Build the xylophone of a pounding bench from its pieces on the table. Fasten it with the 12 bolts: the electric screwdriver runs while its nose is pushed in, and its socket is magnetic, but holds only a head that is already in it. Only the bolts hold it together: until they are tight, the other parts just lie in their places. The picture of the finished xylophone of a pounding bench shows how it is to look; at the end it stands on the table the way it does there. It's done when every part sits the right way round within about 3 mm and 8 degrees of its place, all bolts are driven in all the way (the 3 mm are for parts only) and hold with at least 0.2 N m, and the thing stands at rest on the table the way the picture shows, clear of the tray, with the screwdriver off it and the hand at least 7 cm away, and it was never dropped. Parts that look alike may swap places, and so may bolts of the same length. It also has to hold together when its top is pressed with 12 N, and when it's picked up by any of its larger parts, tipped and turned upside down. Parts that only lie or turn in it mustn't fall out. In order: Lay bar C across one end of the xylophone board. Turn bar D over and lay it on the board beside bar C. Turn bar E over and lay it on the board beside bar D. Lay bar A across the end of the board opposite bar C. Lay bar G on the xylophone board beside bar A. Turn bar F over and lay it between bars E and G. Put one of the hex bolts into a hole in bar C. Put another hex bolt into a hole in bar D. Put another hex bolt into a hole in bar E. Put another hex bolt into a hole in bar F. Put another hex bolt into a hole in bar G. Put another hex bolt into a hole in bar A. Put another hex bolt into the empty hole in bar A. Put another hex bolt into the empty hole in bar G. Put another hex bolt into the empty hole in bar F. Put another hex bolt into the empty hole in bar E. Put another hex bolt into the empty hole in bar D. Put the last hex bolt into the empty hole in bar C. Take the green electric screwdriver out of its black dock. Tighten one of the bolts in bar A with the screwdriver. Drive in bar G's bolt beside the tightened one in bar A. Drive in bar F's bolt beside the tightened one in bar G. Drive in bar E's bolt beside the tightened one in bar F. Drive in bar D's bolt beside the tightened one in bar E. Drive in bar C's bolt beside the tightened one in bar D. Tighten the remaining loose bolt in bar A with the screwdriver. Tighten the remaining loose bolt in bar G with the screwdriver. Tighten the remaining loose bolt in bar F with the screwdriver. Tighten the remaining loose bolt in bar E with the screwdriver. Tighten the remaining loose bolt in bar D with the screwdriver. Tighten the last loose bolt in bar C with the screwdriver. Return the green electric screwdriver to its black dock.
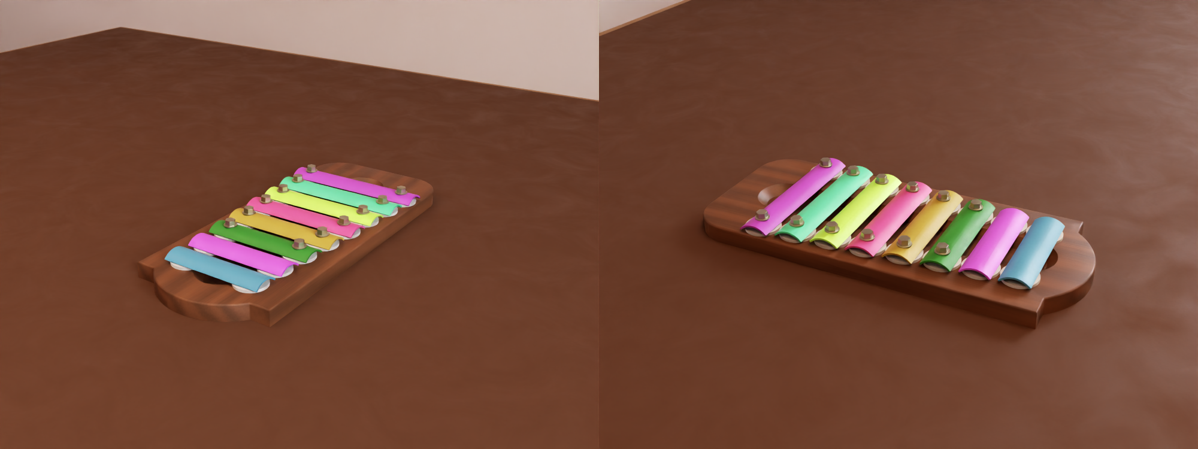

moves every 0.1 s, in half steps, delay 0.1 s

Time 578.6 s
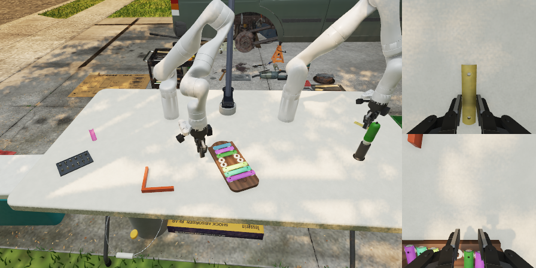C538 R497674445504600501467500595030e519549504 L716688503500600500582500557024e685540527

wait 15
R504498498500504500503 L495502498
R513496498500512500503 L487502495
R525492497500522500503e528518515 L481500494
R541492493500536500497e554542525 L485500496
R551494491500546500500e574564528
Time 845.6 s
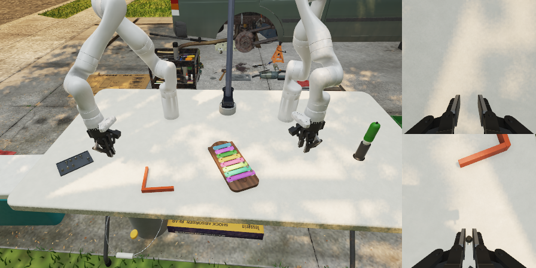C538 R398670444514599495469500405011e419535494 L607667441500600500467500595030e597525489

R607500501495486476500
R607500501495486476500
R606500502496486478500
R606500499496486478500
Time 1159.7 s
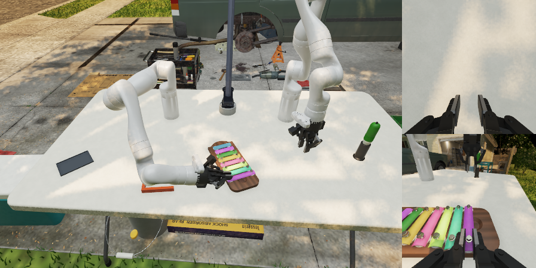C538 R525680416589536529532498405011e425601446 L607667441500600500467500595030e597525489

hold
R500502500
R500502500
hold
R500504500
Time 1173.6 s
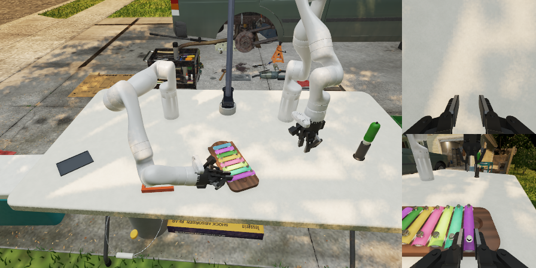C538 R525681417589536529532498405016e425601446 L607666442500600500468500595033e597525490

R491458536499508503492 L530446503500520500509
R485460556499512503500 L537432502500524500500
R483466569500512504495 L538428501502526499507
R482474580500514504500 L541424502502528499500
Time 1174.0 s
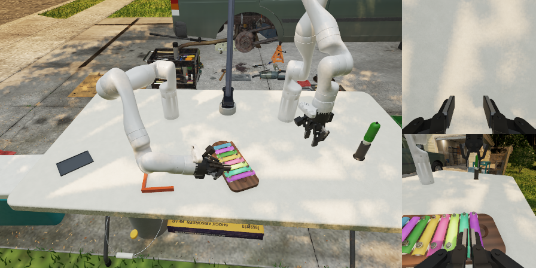C538 R524674421589538525528498404004e419589451 L612657442500600500478500598048e603521498

R480482586498516505500 L543422501502528499500
R477492589499518507500 L550422502500532500508
R478496591501518506500e437464553 L557428503500540500500e545488538
R479504588501516506500 L564442504500544500503
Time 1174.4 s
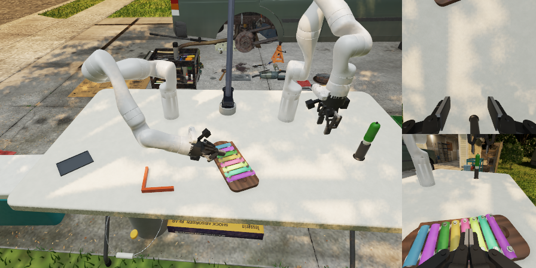C538 R520669438590541515517498402000e406577462 L621641442500600500499500600061e610518508

R480510577500514504500 L564462504502542499500e536496514
R483514564502512504500 L563476505502540499500
R485516556502512504500 L562484503500540500500e529500499
R488518548502510504500 L561492501500540500500
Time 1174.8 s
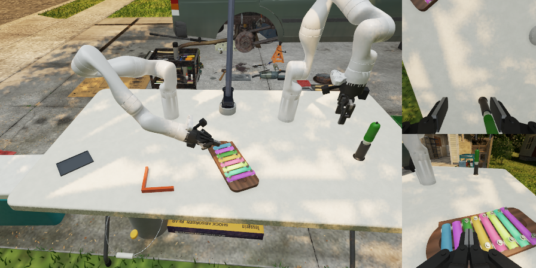C538 R516671457589545504505499400000e393578470 L635630443500600500532500595068e618516512

R490520543501508502500 L560500504500538500500e530502494
R492520533501506502500 L560502504500538500506
R496518520 L562498503499540498500e532502498
R499518507 L560500504500540500500
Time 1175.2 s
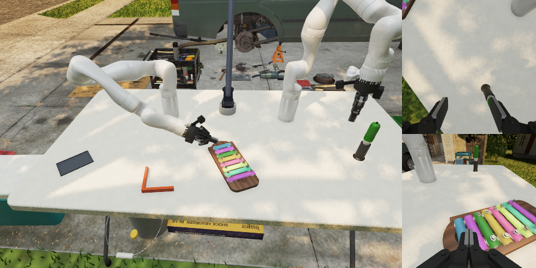C538 R514674465589546499499500400000e381590475 L647629444500600500555500584068e623517511

R499514503 L563504507500540500497e539504498
L567512514500540500500e545506500
R500502500 L569514517499540498500e546506504
L569516517500538500500e547506506
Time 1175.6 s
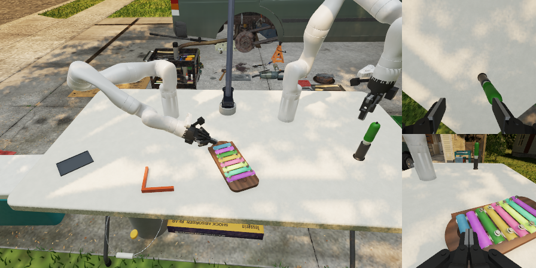C538 R513678467588547498498500400000e379594475 L660629445500600500577500563074e631518510

L567516518500538500500e550508507
L556514515500530500500
L538510510500520500500
L520504504500510500500
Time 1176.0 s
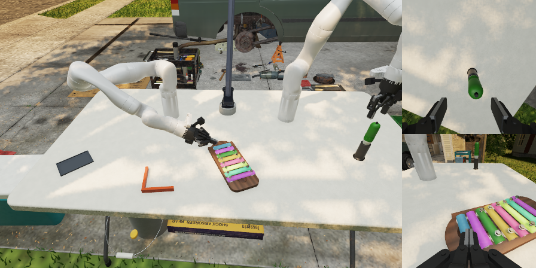C538 R513678467588547499498500400000e379594475 L675633449500600500593500537071e641519511

L508502503500504500500
hold
hold
hold
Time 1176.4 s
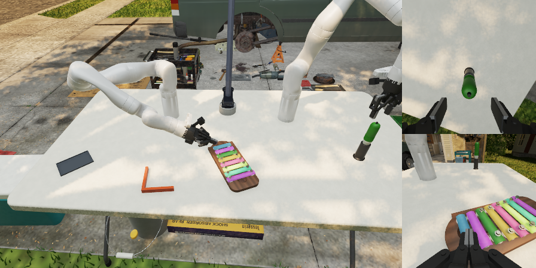C538 R513678467588547499498500400000e379594475 L678634449500600500594500533071e642520511

hold
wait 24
L500506500
L501518497
L500536496
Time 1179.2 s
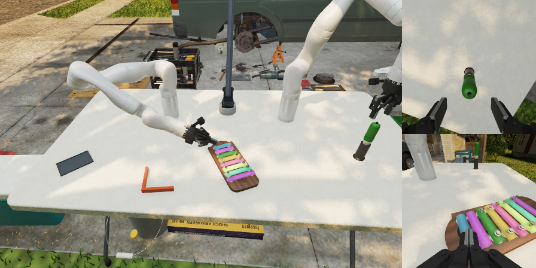C538 R513678467588547499498500400000e379594475 L678634449500600500594500533071e642520511

L501554493
L503564496
L502566499
L500556500
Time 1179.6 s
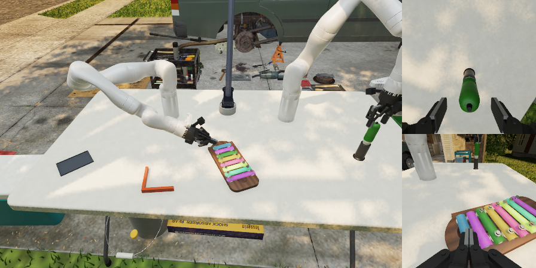C538 R513678467588547499498500400000e379594475 L678644448500600500594500533071e647522506

L498542501
L500522500
hold
hold
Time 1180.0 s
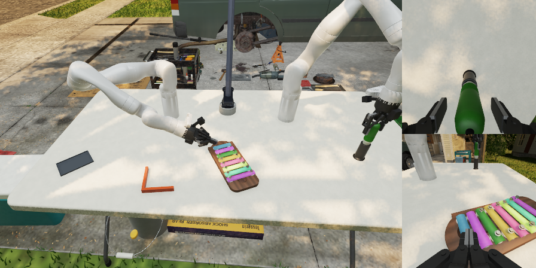C538 R513678467588547499498500400000e379594475 L678653448500600500594500533071e650524503

L500500500499500498460
L500500500499500498460
L500500500500500500460
L500498500500500500460
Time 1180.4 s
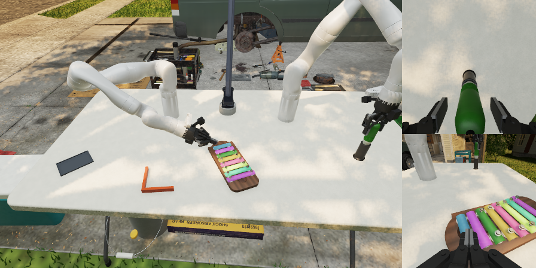C538 R513678467588547499498500400000e379594475 L678653448501600500594500533059e649524503

L500500500500500500460
L499500498500500500490
L499500498500500500490
L499500498500500500490
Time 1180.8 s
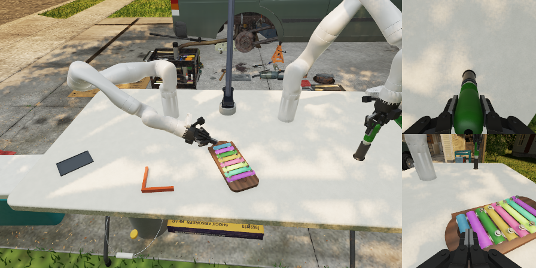C538 R513678467588547499498500400000e379594475 L678653448500600500594500533036e649524503

hold
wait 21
L500498500
L500486500
L500470500
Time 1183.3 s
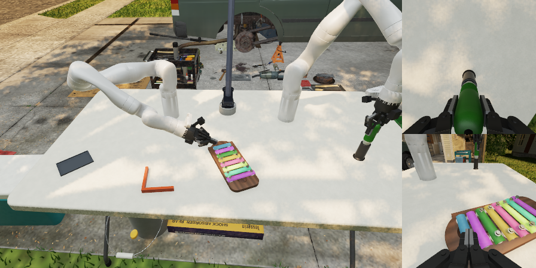C538 R513678467588547499498500400000e379594475 L678653448501600500594499533036e649524502

L502442499e485488529
L503422501
L503404501
L496402500
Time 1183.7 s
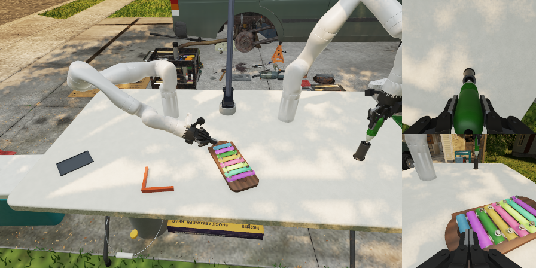C538 R513678467588547499498500400000e379594475 L678643448501600500594500533036e646521508

L474418488
L447444475
L425472461
L414490456
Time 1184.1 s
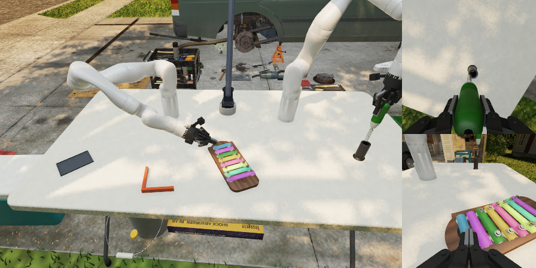C538 R513678467588547499498500400000e379594475 L673626446500600500594500533036e639519512

L406500453
L406500453
L406498453
L406496455
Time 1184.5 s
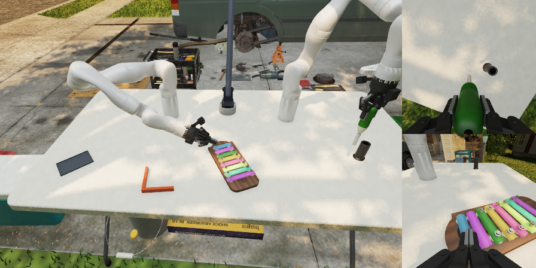C538 R513678467588547499498500400000e379594475 L654625436501600500594499533036e636519508

L407498456
L406500459
L400502469
L400504482
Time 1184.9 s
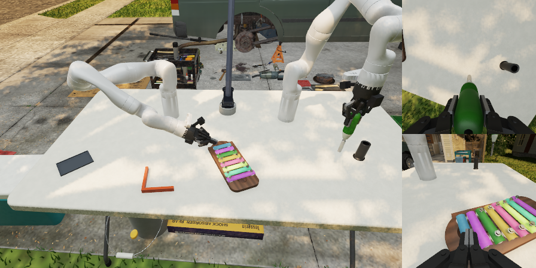C538 R513678467588547499498500400000e379594475 L634625427501600500594499533036e633520501

L399506498e481500489
L399508512
L397508522
L401510526
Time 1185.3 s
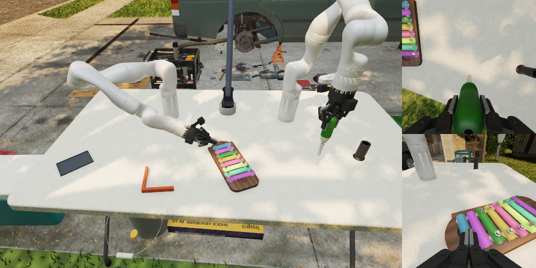C538 R513678467588547499498500400000e379594475 L613627426501600500594499533036e628521498

L403510530
L404510532
L404508532
L404510532
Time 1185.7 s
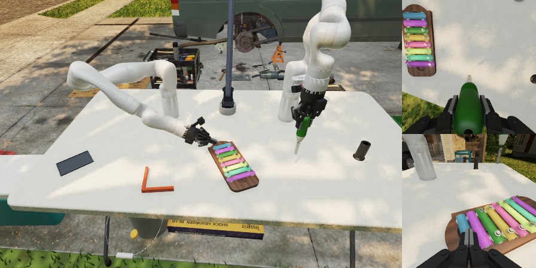C538 R513678467588547499498500400000e379594475 L592630432501600500594499533036e622520498

L403510530
L401512531
L401512529
L400512532e467512474
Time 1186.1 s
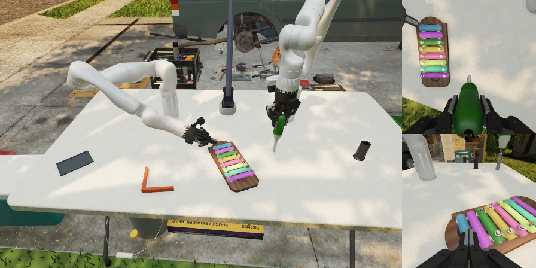C538 R513678467588547499498500400000e379594475 L572632439501600500594499533036e616521495

R500508500 L401510531
R499514498 L401510531
R499518498e489534501 L402510528
R500518500 L403514530
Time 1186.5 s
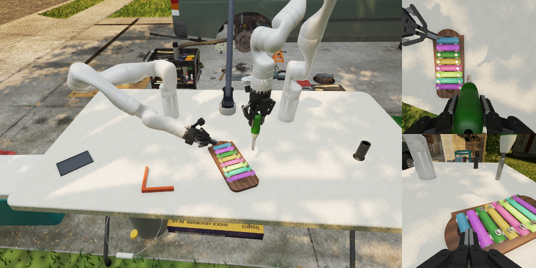C538 R513679467588547499498500400000e379596475 L551635445501600500594499533036e607524490

R500520500 L401516531
R500516500 L403516530
R499512498 L412514525
L425512524499500503500
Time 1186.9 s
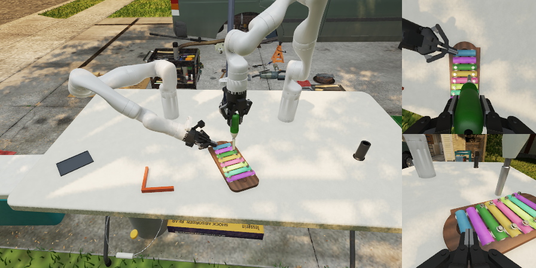C538 R513682467589546499499500400000e377601475 L533638451501600500594499533036e594528485

L444510518
L463506511
L484502503
hold
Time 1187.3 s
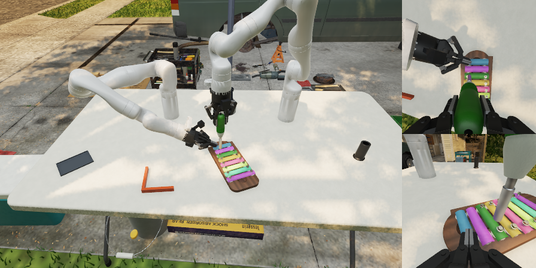C538 R513682467589546499499500400000e377602475 L519641455500600500594500533036e586532483

L500498500
hold
hold
hold
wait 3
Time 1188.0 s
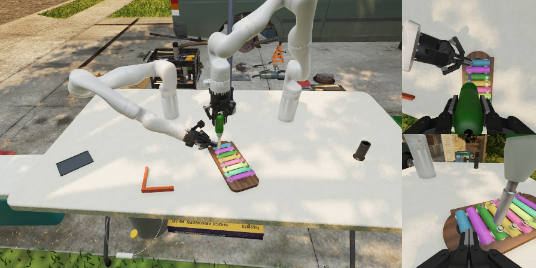C538 R513682467589546499499500400000e377602475 L518641455500600500594500533036e585532483

hold
hold
hold
hold
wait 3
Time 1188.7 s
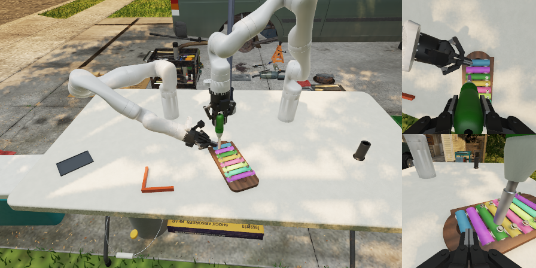C538 R513682467589546499499500400000e377602475 L518641455500600500594500533036e585532483

hold
hold
hold
hold
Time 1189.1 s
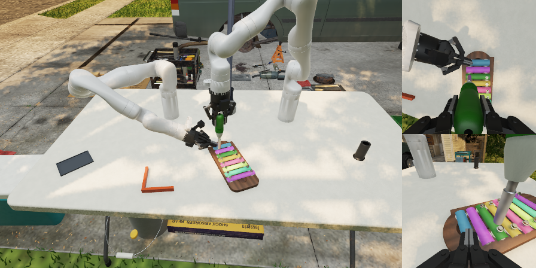C538 R513682467589546499499500400000e377602475 L518641455500600500594500533036e585532483

hold
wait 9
L500500500
L500508500
L499514498
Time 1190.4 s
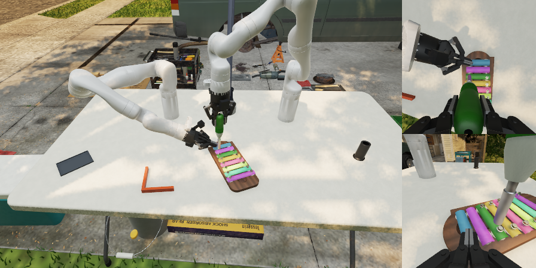C538 R513682467589546499499500400000e377602475 L518641455500600500594500533036e585532483

L499518498
L499514498
hold
hold
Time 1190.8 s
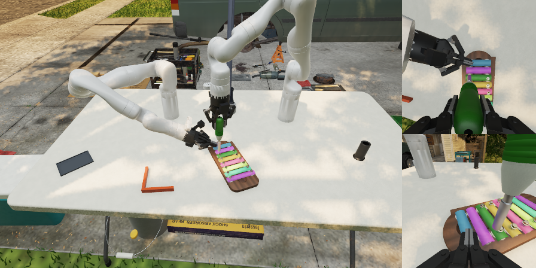C538 R513682467589546499499500400000e377602475 L518645455500600500594500533036e584533482

hold
hold
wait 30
L503500492
L505500487
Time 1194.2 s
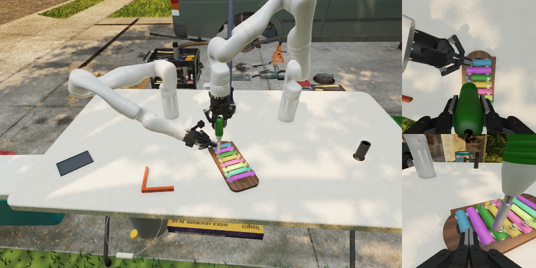C538 R513682467589546499499500400000e377602475 L518645455500600500594500533036e584533482

L506502486
L503504492
L501504497
L502504499
